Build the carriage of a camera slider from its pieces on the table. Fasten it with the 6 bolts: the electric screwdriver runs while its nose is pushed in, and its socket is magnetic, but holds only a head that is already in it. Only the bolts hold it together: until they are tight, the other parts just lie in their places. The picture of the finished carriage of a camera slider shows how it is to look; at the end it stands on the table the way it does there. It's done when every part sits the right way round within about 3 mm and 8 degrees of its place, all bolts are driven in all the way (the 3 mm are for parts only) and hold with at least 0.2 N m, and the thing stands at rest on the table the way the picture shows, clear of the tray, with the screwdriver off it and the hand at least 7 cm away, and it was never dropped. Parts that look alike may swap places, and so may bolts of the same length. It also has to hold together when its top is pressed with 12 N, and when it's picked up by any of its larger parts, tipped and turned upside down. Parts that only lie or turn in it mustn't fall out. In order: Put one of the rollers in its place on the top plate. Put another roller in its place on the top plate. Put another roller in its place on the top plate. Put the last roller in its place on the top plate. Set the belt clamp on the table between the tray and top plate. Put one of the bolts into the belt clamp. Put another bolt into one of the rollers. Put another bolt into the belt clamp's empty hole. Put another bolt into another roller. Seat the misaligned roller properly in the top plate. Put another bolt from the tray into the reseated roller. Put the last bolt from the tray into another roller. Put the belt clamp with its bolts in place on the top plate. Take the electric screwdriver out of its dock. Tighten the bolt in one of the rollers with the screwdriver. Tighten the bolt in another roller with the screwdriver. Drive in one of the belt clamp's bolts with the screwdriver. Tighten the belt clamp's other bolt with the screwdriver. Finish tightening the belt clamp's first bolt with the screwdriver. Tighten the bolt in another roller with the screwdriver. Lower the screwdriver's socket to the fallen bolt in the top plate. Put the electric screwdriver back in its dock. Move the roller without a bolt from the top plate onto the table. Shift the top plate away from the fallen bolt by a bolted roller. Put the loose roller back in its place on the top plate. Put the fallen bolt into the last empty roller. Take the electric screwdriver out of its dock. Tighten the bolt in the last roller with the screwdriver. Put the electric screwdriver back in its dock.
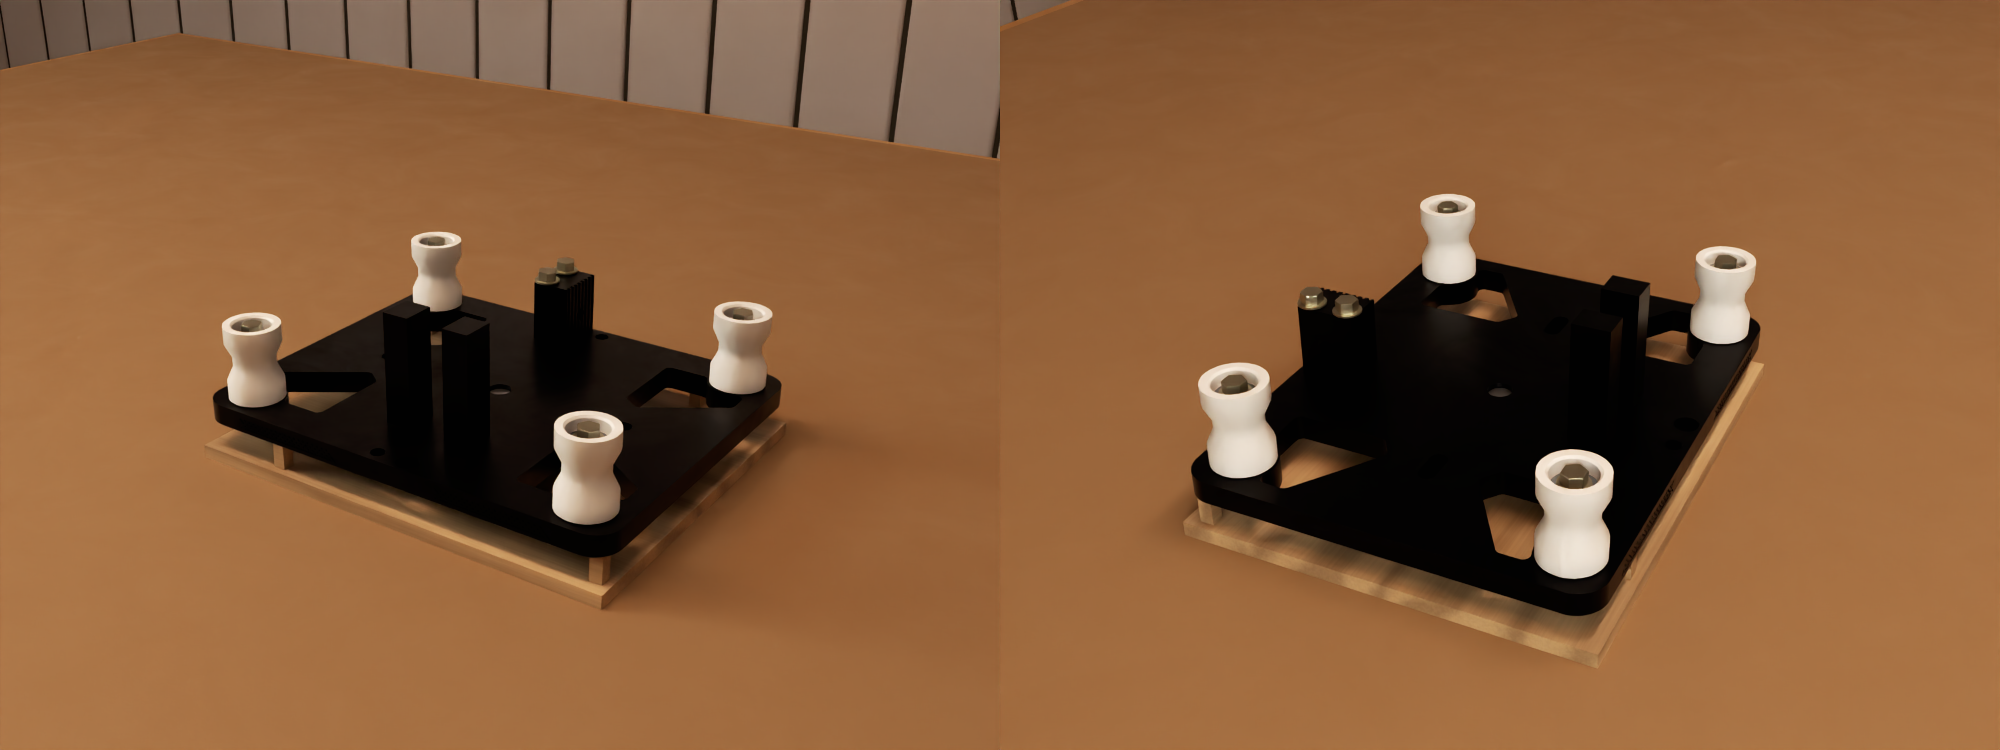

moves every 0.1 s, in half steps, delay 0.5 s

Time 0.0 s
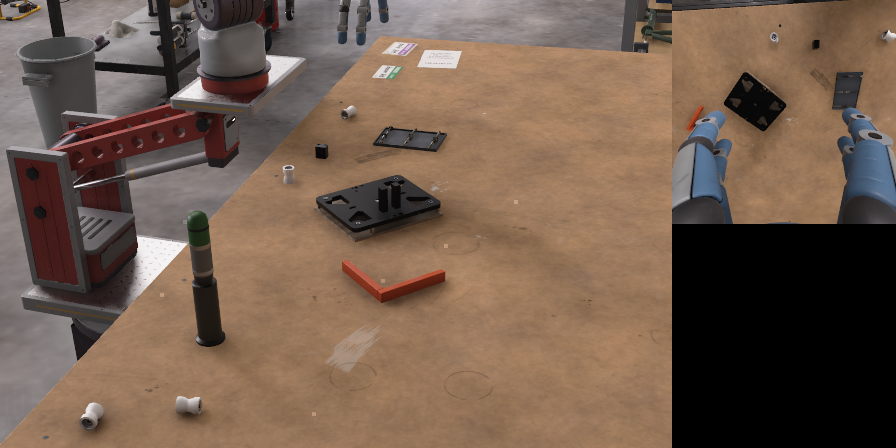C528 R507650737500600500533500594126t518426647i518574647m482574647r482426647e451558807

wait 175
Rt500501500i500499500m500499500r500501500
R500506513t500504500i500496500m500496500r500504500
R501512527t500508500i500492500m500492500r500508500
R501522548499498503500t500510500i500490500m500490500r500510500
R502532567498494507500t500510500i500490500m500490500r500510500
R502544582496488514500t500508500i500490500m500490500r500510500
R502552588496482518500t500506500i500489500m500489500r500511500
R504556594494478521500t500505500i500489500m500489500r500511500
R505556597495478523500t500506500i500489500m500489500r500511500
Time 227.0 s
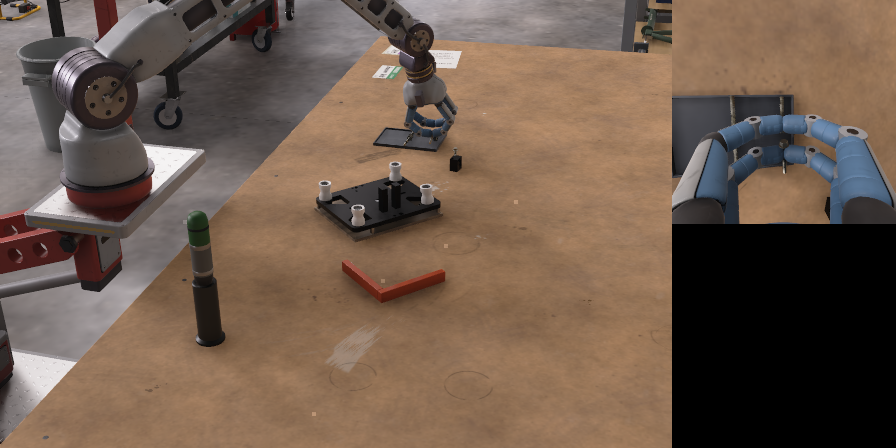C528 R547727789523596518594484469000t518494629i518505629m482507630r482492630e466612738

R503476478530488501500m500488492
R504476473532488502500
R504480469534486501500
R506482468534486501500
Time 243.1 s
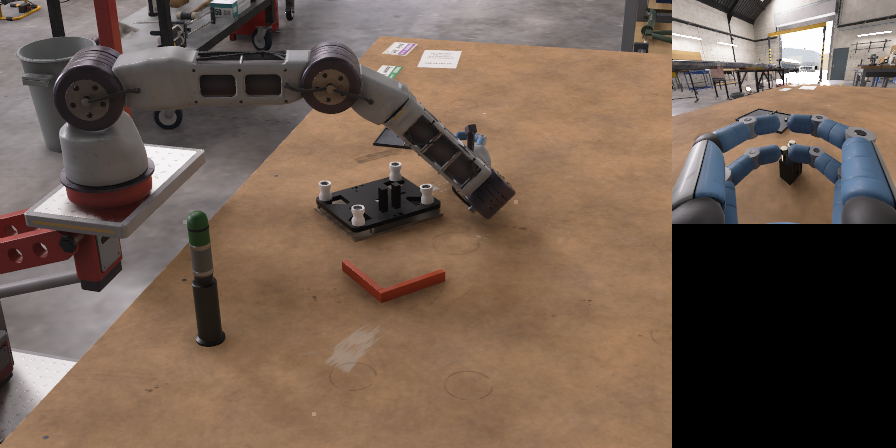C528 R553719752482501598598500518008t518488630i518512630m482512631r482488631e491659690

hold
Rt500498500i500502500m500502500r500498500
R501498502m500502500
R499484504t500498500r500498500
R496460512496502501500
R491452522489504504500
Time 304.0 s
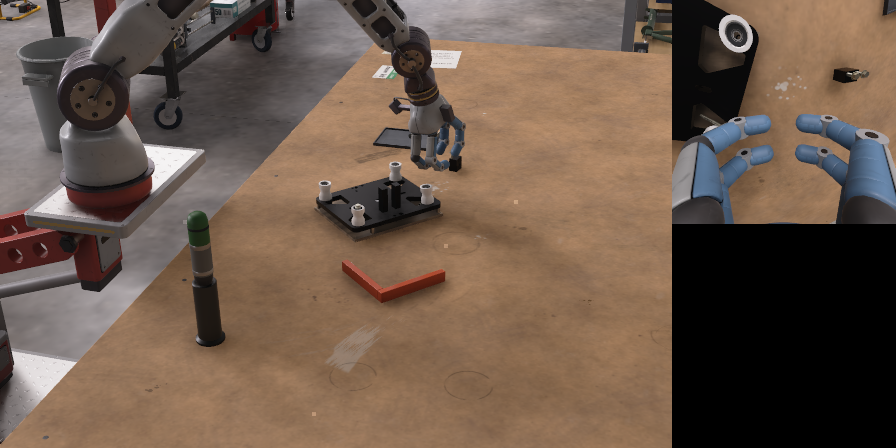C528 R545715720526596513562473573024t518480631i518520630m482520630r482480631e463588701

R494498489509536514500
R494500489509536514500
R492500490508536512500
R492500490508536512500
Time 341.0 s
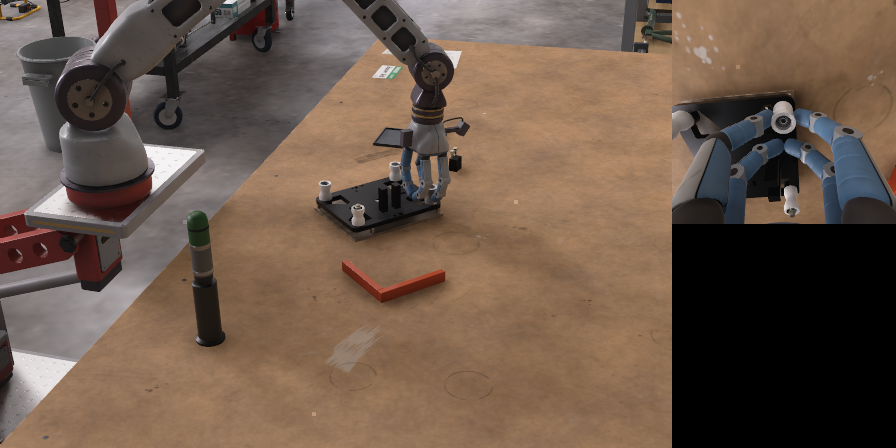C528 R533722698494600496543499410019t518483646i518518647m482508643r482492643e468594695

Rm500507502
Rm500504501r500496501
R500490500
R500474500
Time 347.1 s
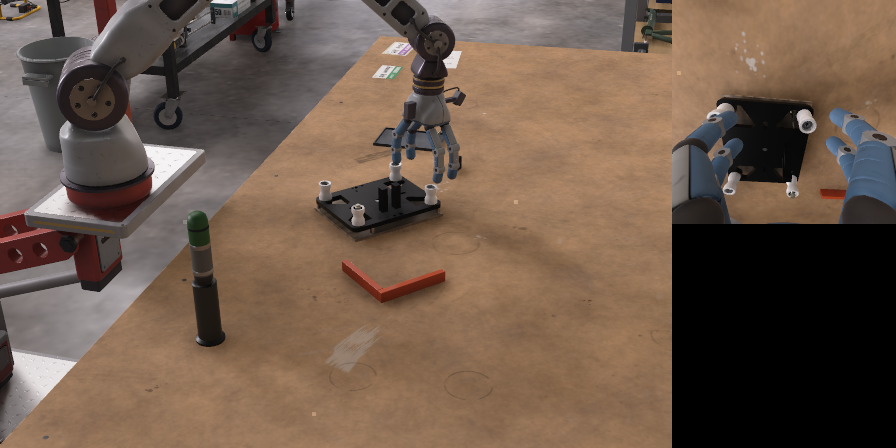C528 R535712710494600494564499423099t518442646i518557646m482557647r482443646e465591702

R502504531501462504500t500508497i500489486m500489486r500511486
R500502532499460504500t500508494i500490490m500490490r500510490
R499504530499460504500t500509491i500490495m500490495r500510495
R498504530499462504500t500509488i500490498m500490498r500510498
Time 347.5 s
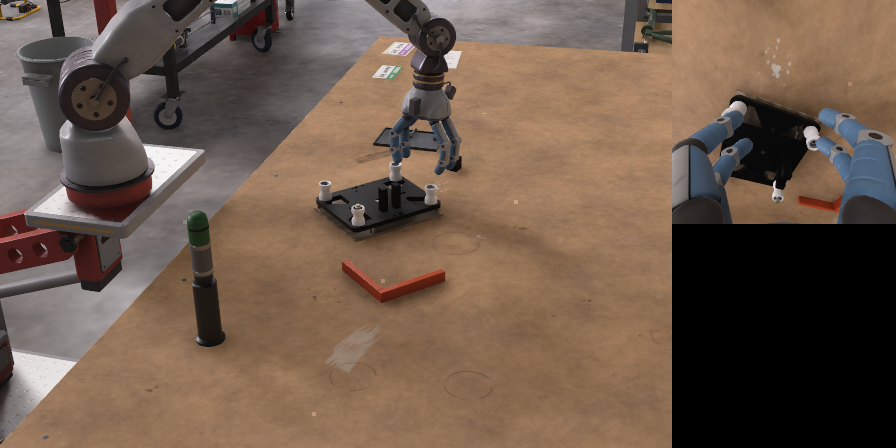C528 R535712717494599491583501445077t518450647i518542644m482542644r482458644e466593706

R499502528499462504500t500510490i500489500m500490500r500511500
R498504526499462504500t500509494i500489500m500489500r500511500
R498504526499462504500t500508497i500495500m500495500r500505500
R499506528499460504500t500506499i500495500m500494500r500505500
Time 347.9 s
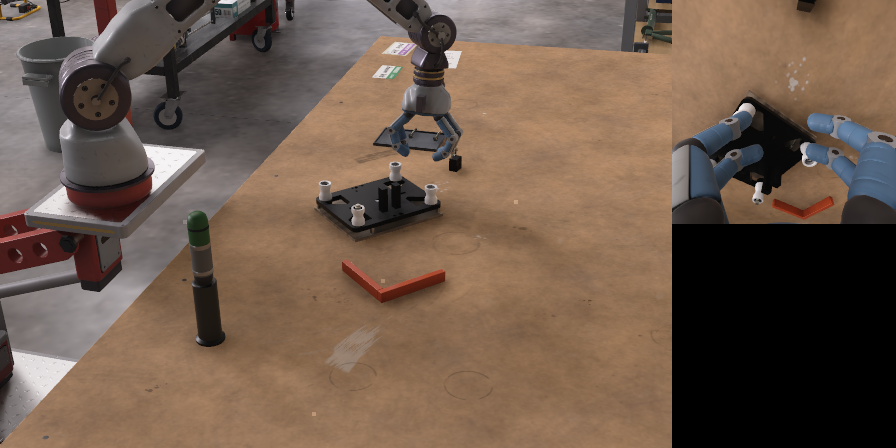C528 R535713724493599489595504470052t518461641i518529631m482529631r482471631e466594710

R501504527499460504500t500505500
R501504527500462506500t500506500
R501502527500462506500t500506500
R499504528499462504500t500507500
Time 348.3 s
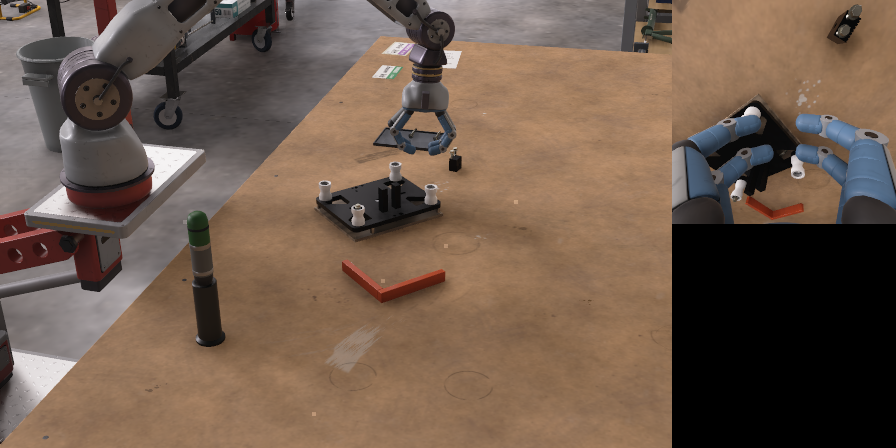C528 R535714729493599487600507497029t518472631i518518631m482518631r482483631e466596714

R499504528499460504500t500506500
R500506525499460504500t500501499i500497499m500498499r500502499
R499504523499462504500t500502498i500494497m500495497r500506497
R498504526499462504500t500501500i500500499m500500499r500500499
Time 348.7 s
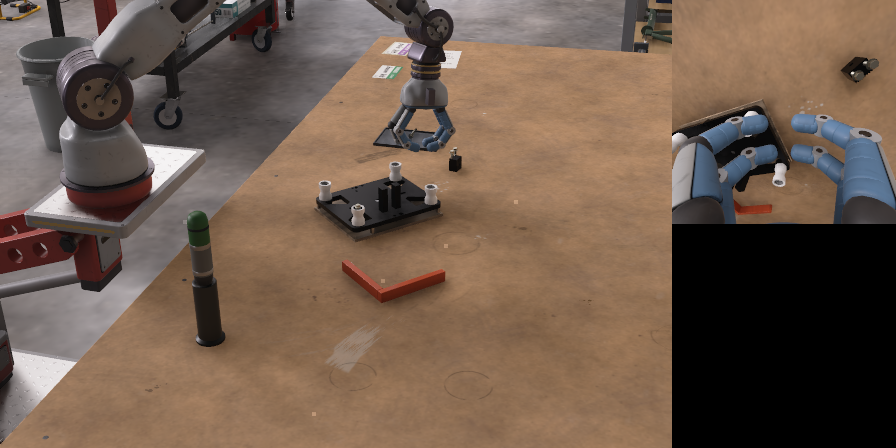C528 R535715735493599485596511525020t518479631i518515631m482515631r482485631e467598718

R500504525500462506500i500502501m500502501r500499501
R502504525500462506500t500501501
R503504527501462504500
R501506527499460504500r500499500
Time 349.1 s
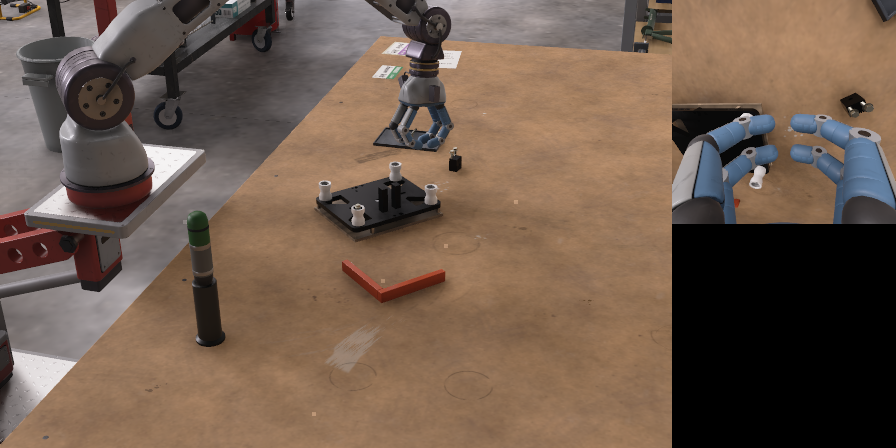C528 R535716740495598482585514551013t518483630i518513630m482513630r482487630e466600722

R502504525499460504500
R502504525500462506500
R503500527500462506500
R503504527499462504500
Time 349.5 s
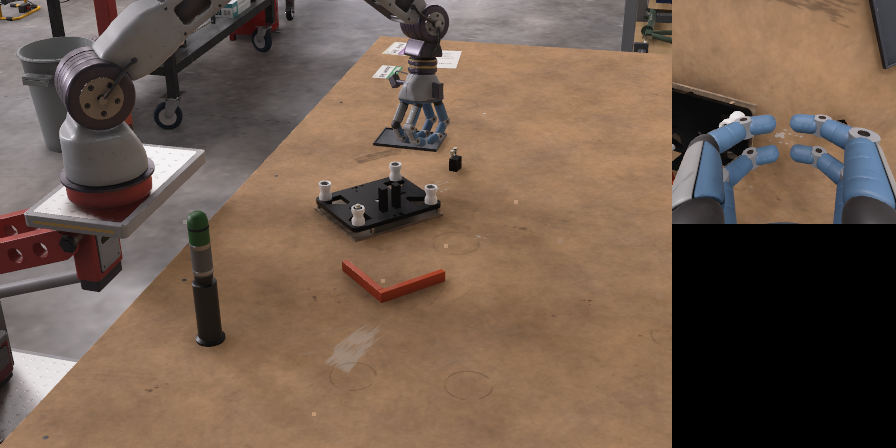C528 R535716746496598481567517572013t518485631i518514631m482514631r482486631e466602725

R505504526501460504500
R506506523499460504500
R505506521499462504500
R505504521499462504500
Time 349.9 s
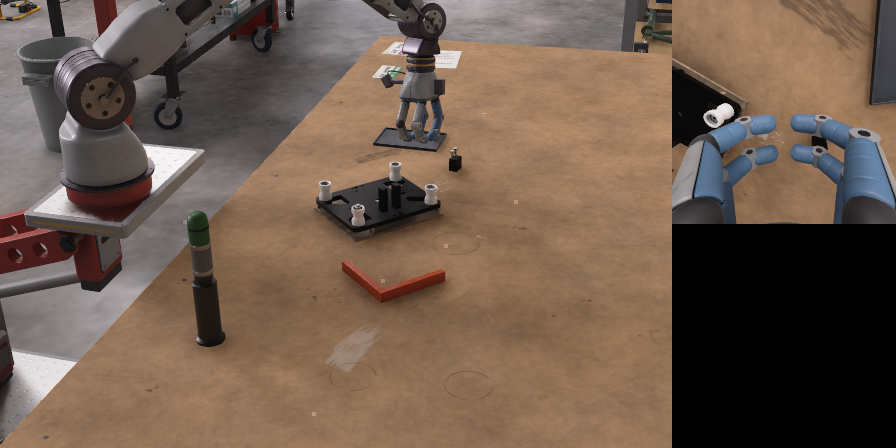C528 R535717751497598480544520588013t518485631i518515631m482515631r482485631e466604729

R505502521502462506500
R504502524500460506500
R502502525499460504500
R503502528499462504500
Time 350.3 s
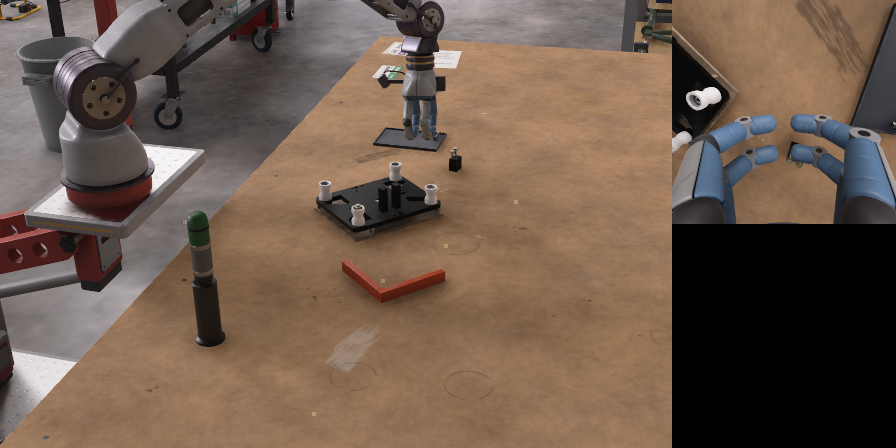C528 R536718756500598479517521596013t518485631i518515631m482515631r482485631e466606732

R506504525501462504500
R508508525501462504500
R509506527501460504500
R510506528499460504500
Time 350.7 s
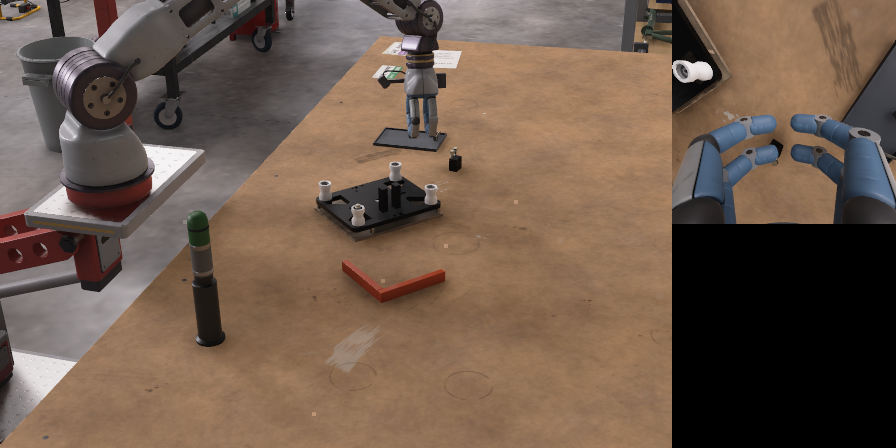C528 R537719761502598479488521597013t518485631i518515631m482515631r482485631e466607734

R509506527499462504500
R511504526499462504500
R511504526501460504500
R511506528501460502500
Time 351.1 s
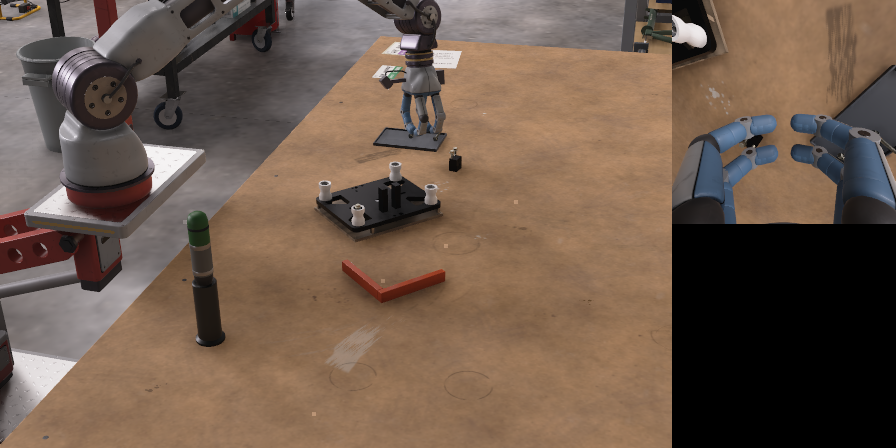C528 R539720766505598481461520590013t518485631i518515631m482515631r482485631e466610737

R510506528499462503500
R510506528499462503500
R509508527499460504500
R511512528501460502500
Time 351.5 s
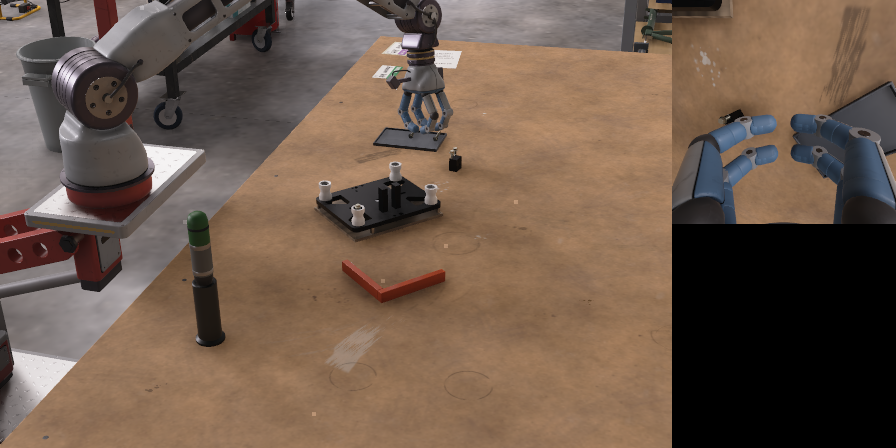C528 R541721772507598482437518576013t518485631i518515631m482515631r482485631e466613739

R513518533501462502500
R512522536500468500500
R510532537500476500500
R509532527502486499500
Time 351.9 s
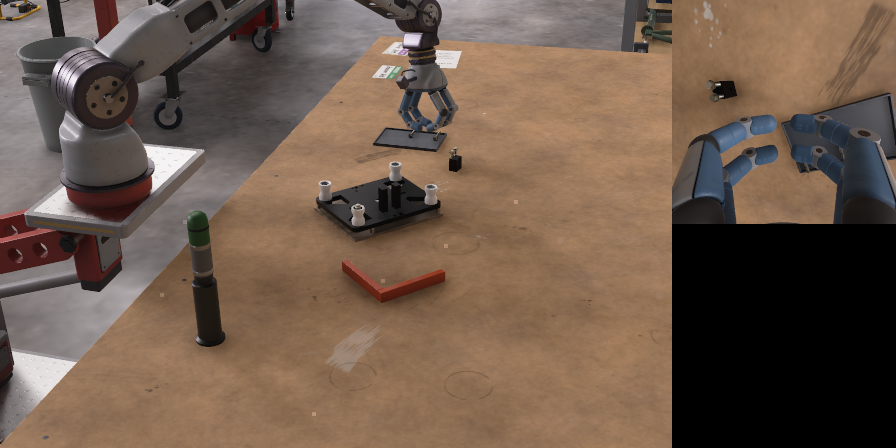C528 R543722778510598483418517555013t518485631i518515631m482515631r482485631e467617742

R505532515
R503520503
R501508502
hold
